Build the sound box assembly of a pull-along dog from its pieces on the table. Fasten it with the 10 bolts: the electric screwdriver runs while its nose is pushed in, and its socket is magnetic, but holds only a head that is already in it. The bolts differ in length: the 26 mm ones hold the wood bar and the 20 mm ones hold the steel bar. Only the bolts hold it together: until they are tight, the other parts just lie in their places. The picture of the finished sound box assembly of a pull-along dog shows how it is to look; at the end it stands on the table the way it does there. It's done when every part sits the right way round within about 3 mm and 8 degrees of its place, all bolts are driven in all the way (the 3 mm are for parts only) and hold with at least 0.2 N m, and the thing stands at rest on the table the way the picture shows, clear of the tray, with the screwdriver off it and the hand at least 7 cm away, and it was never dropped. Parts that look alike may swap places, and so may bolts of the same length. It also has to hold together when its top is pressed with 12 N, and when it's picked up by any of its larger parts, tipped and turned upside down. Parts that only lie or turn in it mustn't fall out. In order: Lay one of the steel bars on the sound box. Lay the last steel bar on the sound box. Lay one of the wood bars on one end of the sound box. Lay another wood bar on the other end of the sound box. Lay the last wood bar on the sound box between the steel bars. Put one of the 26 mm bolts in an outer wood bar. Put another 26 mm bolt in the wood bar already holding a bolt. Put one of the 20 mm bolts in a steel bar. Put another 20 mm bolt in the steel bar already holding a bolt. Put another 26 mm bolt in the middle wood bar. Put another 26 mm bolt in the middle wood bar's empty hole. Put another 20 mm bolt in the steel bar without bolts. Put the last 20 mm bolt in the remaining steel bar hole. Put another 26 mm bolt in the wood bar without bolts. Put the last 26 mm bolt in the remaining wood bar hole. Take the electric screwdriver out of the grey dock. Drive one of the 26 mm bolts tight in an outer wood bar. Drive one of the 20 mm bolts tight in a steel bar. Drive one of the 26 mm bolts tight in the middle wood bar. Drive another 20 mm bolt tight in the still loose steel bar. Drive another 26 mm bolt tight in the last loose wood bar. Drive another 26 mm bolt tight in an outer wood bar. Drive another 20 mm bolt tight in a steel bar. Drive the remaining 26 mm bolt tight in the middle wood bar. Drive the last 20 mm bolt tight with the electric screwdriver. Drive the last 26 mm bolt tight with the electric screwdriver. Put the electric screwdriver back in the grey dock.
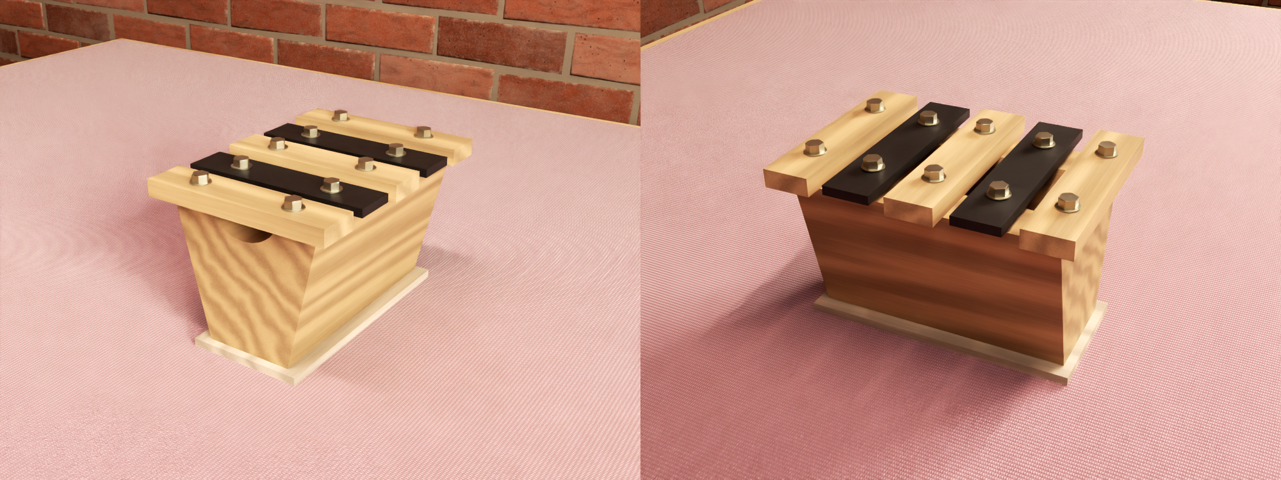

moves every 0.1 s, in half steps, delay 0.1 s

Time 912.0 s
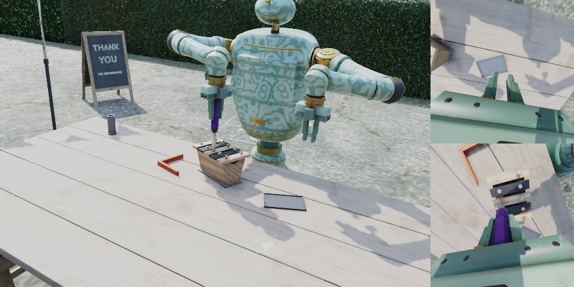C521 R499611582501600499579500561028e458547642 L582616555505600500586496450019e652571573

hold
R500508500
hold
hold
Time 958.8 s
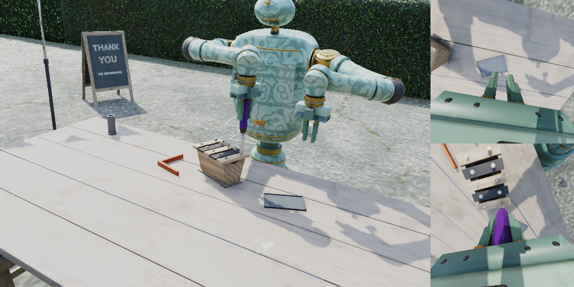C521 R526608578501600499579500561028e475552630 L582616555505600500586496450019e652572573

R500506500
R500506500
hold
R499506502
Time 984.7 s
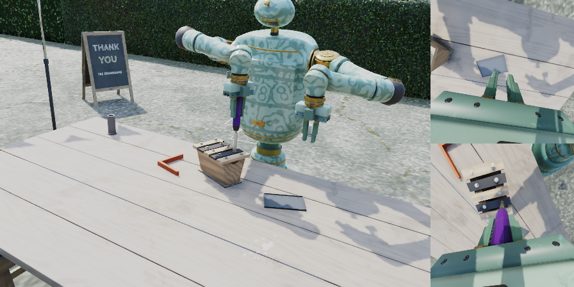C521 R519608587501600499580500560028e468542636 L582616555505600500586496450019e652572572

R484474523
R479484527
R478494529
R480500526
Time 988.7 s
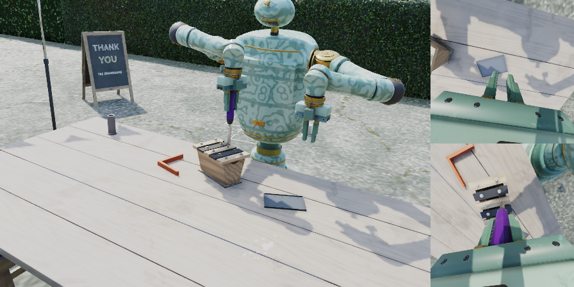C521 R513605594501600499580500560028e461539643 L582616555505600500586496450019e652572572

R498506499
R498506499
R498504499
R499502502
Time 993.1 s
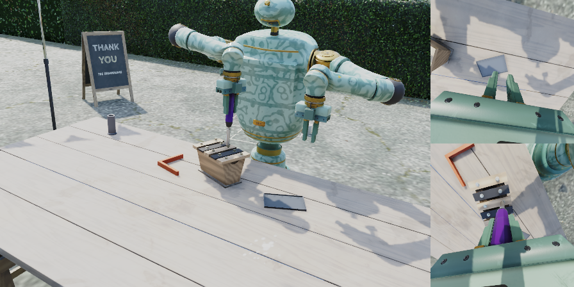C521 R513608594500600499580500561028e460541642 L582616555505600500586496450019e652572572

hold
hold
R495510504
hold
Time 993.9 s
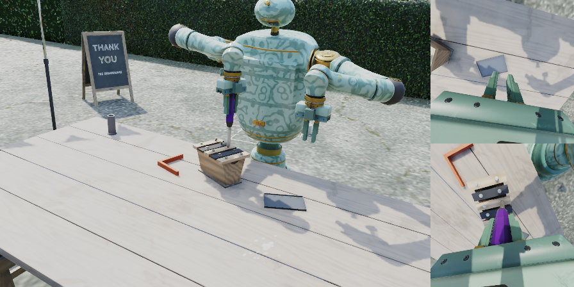C521 R512608594500600498580501560028e460541642 L582616555505600500586496450019e652572572

hold
hold
hold
hold
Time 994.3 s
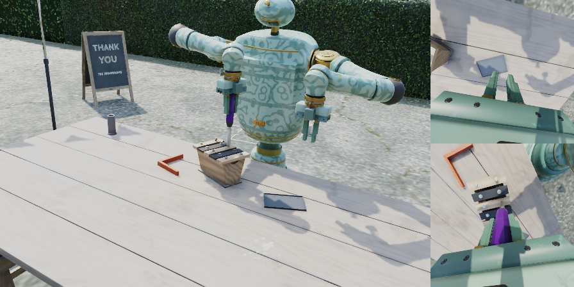C521 R513608594501600499580500561028e460541642 L582616555505600500586496450019e652572572

R499508502
hold
R500506500
hold
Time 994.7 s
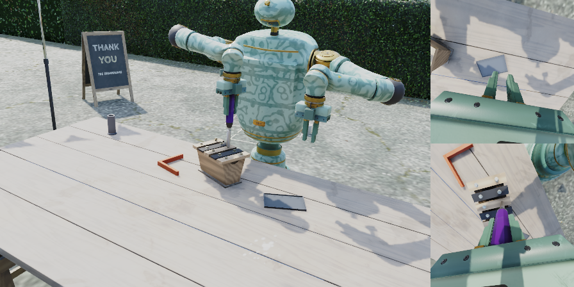C521 R513609594501600499580500560028e460542642 L582616555505600500586496450019e652572572

hold
hold
hold
Re506482501
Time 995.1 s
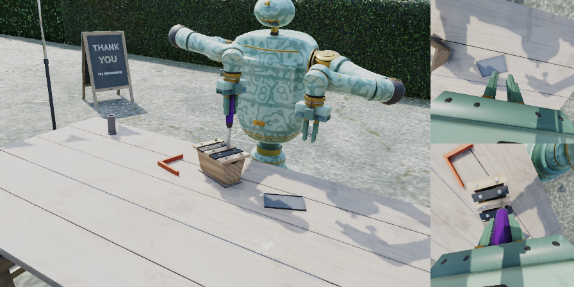C521 R513609594501600499580500560028e460542642 L582616555505600500586496450019e652572572

hold
hold
hold
hold
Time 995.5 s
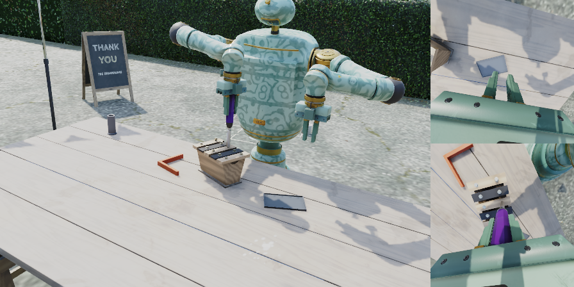C521 R513609594501600499580500560028e461539642 L582616555505600500586496450019e652572573

hold
hold
hold
hold
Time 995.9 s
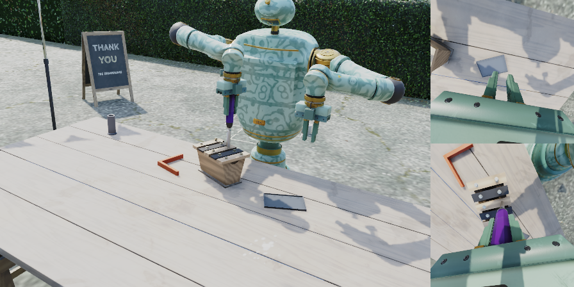C521 R513609594501600499580500560028e461539642 L582616555505600500586496450019e652572573

hold
hold
hold
hold
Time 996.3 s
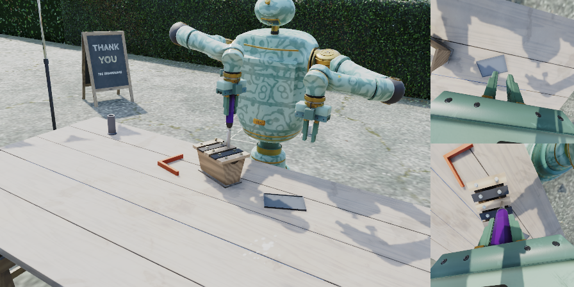C521 R513609594501600499580500560028e461539642 L582616555505600500586496450019e652572573

hold
R499500502
R499498502
R499496502
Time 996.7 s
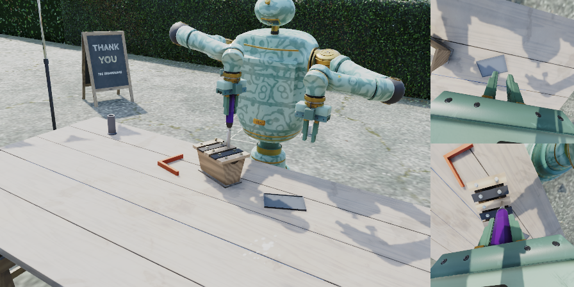C521 R513609594501600499580500560028e461539643 L582616555505600500586496450019e652572573

R497494501
R499490502
R500486500
R502486501
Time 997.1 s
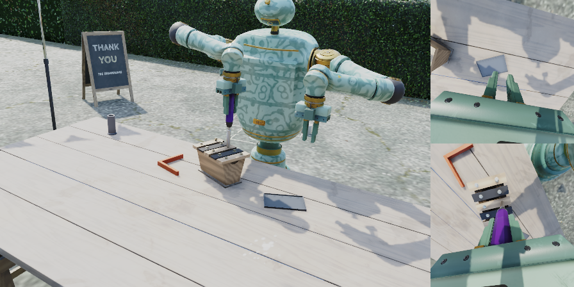C521 R513608594501600499580500561028e461538643 L582616555505600500586496450019e652572573

R500490500
hold
hold
R501498503
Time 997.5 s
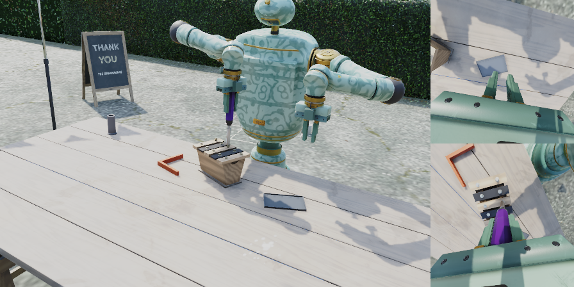C521 R513607594501600499580500561028e461538643 L582616555505600500586496450019e652572573

hold
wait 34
R502500501
R502504501
R502508501
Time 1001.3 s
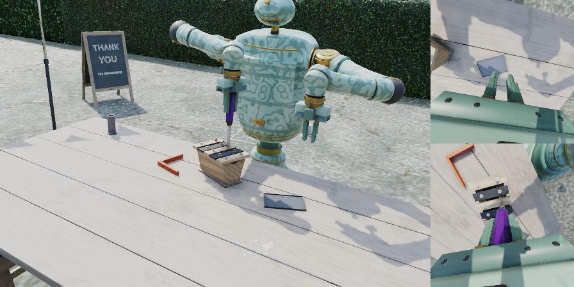C521 R513607594501600499580500560028e461538643 L582616555505600500586496450019e652572573

R502508501
R501510503
hold
hold
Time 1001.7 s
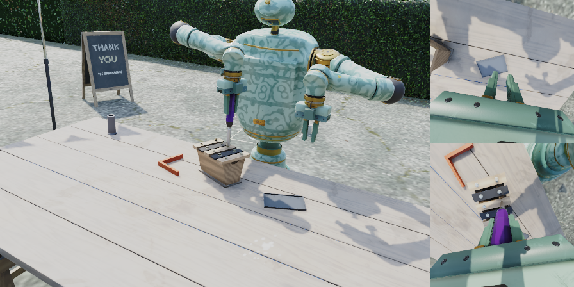C521 R513608594501600499580500560028e461538642 L582616555505600500586496450019e652572573

R500506500
hold
hold
R499502502
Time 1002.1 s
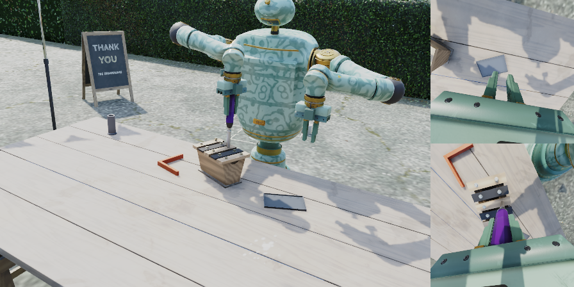C521 R513609594501600499580500560028e461539642 L582616555505600500586496450019e652572573

R499506502
hold
hold
R500506500
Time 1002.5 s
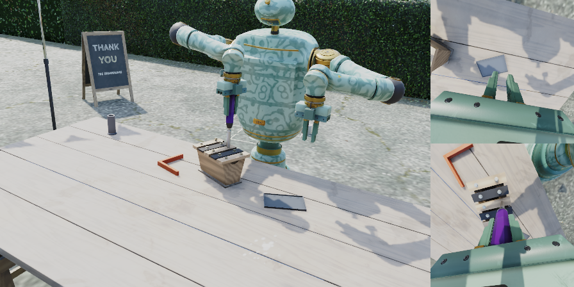C521 R513609594501600499580500560028e461539642 L582616555505600500586496450019e652572573

hold
hold
R499506502
hold
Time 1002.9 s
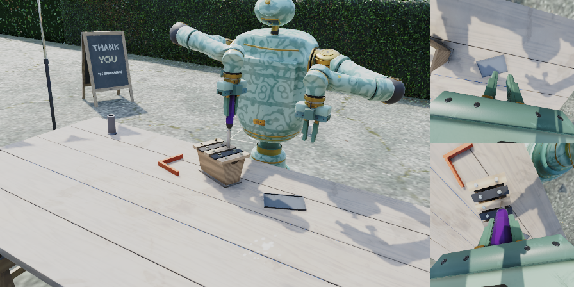C521 R513610594501600499580500561028e461539642 L582616555505600500586496450019e652572573

R499506502
R500506500
hold
R500506500
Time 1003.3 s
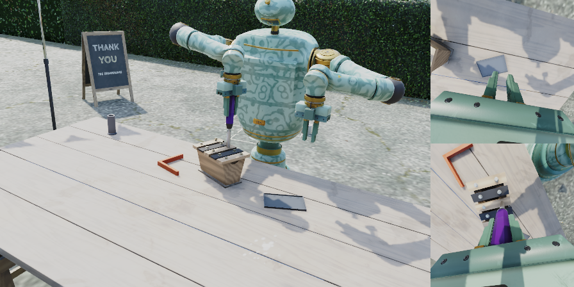C521 R513610594501600499580500560028e461540642 L582616555505600500586496450019e652572573

R499506502
R499506502
R499506502
R500508500
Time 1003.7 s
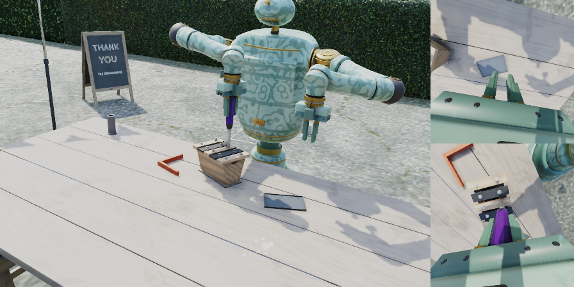C521 R513610594501600498579500561028e461540642 L582616555505600500586496450019e652572573

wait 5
R500508500
hold
hold
hold
hold
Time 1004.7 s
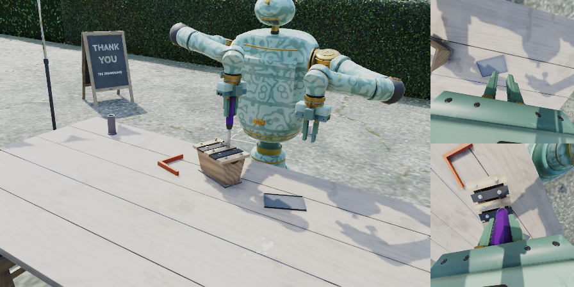C521 R513611594501600499580500560028e461540642 L582616555505600500586496450019e652572573

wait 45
R500506500
R500500500
R500494500
R498484503
R493476508
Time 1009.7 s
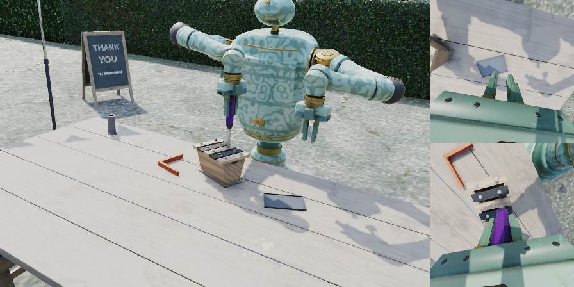C521 R513609594501600499580500560028e461539642 L582616555505600500586496450019e652572573

R486468520
R479474532
R476488532
R477500528
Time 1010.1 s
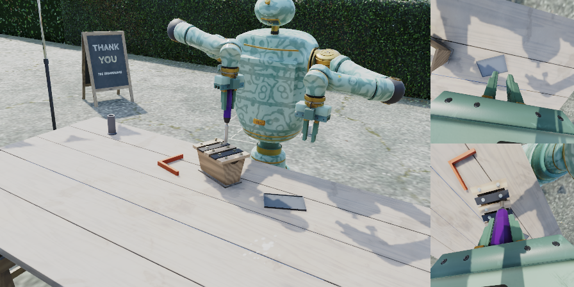C521 R510605599501600498580500560028e458536646 L582616555505600500586496450019e652572573

R484506519
R493504512
hold
hold
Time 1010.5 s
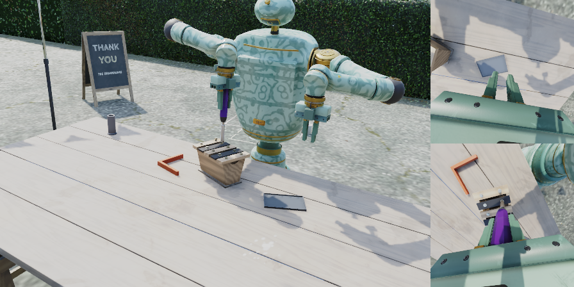C521 R507606602501600499580500560028e454536650 L582616555505600500586496450019e652572573

hold
hold
hold
hold
R499498502
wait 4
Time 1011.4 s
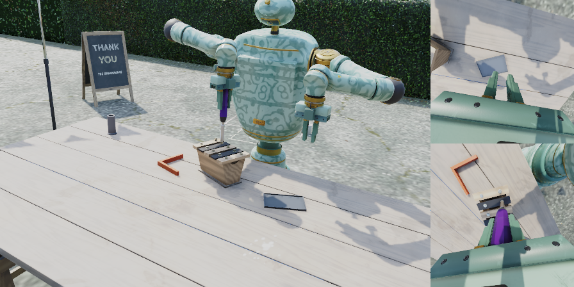C521 R507606602501600499580500560028e454537650 L582616555505600500586496450019e652572573

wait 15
R502500501
R501504503
R500506504
R499508502
R500508500
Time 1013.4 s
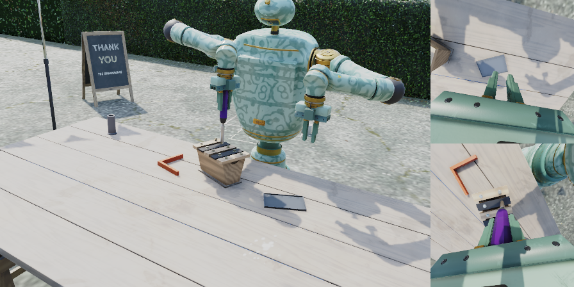C521 R507607602501600499580500560028e454537650 L582616555505600500586496450019e652572573

R500510500
hold
hold
R499504502
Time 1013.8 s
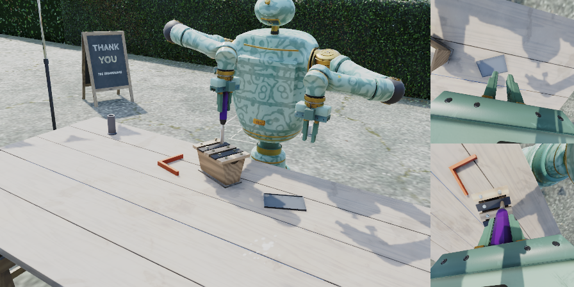C521 R507609602501600499580500560028e454538649 L582616555505600500586496450019e652572573

hold
R499506502
R500506500
hold
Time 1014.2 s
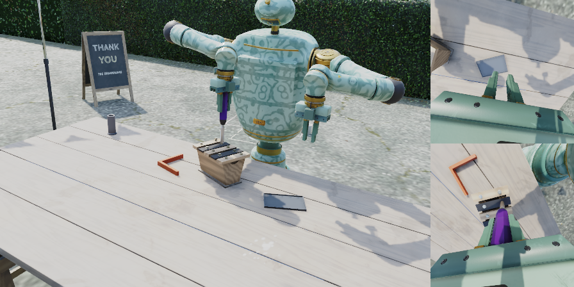C521 R507609602501600499580500560028e454538649 L582616555505600500586496450019e652572573

R500506500
hold
R499506502
R499506502
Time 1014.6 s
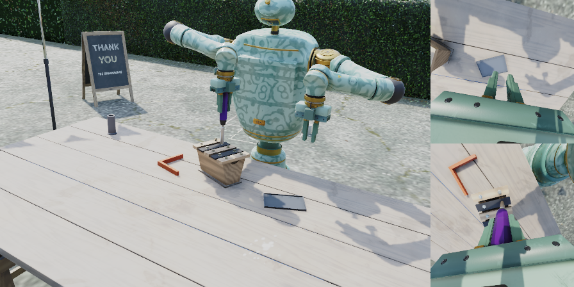C521 R507609602501600499580500561028e454539649 L582616555505600500586496450019e652572573

R499508502
hold
hold
R500506500
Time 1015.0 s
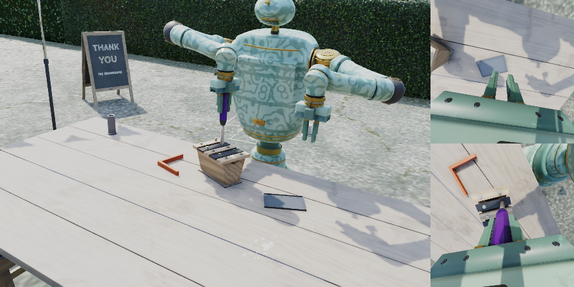C521 R507610602501600498580500561028e454539649 L582616555505600500586496450019e652572573

hold
R500506500
R499508502
hold
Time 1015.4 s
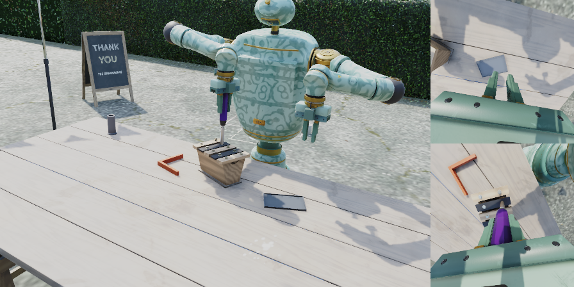C521 R507610602501600499580500561028e454539649 L582616555505600500586496450019e652572573

hold
hold
R500506500
hold
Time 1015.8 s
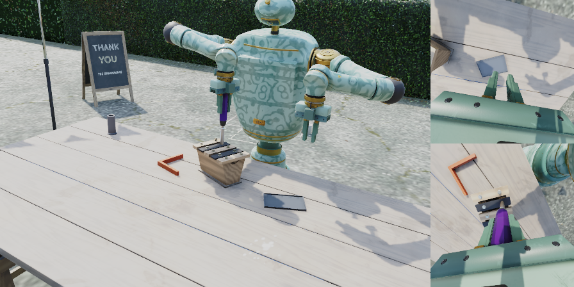C521 R507610602501600498580500561028e454539649 L582616555505600500586496450019e652572573

R500508500
hold
hold
hold
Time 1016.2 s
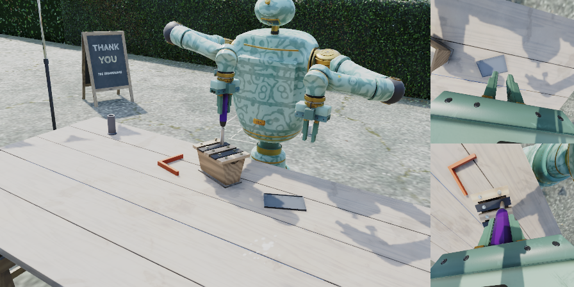C521 R507611602501600499580500561028e454539649 L582616555505600500586496450019e652572573

R499506502
hold
R500508500
hold
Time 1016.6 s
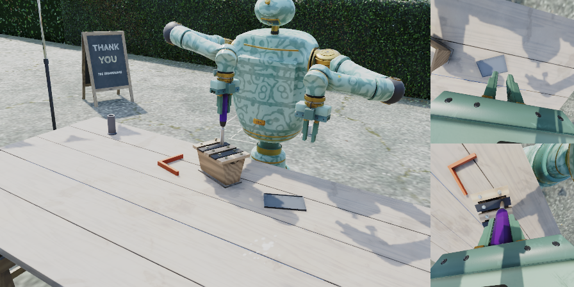C521 R507611602501600498579500561028e454540649 L582616555505600500586496450019e652572573

R500506500
hold
hold
R499508502
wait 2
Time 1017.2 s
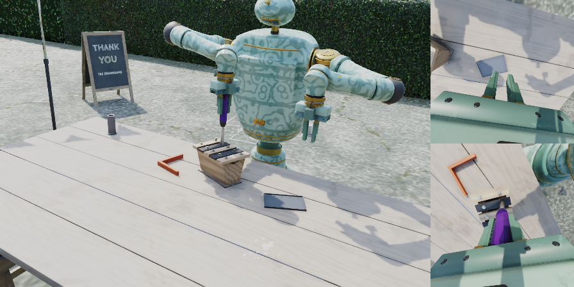C521 R507611602501600498580500561028e454540649 L582616555505600500586496450019e652572573

hold
hold
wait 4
Re507486500
hold
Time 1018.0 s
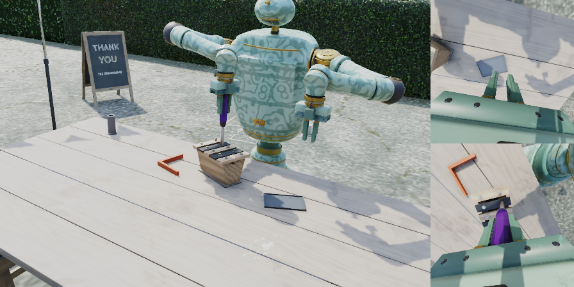C521 R507611602501600498580500561028e454540649 L582616555505600500586496450019e652572573

hold
hold
hold
hold
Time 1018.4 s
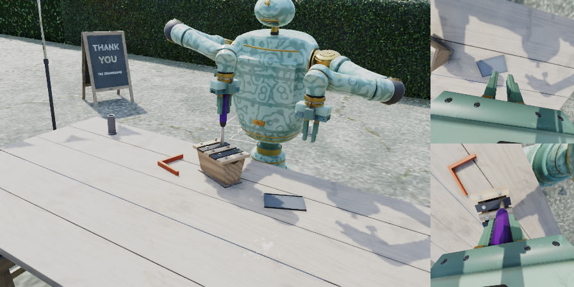C521 R507611602501600498580500561028e454537649 L582616555505600500586496450019e652572572

hold
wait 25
R500502500
R500496500
R500488500
